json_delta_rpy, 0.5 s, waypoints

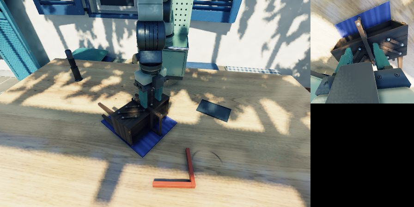R 409 -6 156, 1 0 -100, 74 -68 1, 55. Camera 816 61 502, -74 -9 -66, -14 99 1

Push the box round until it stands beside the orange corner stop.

{"arm": {"position": {"x": -50.4, "y": -53.6, "z": -2.3}, "rotation": {"roll": -0.1, "pitch": 0.4, "yaw": 9.6}, "grip": 0.78}}
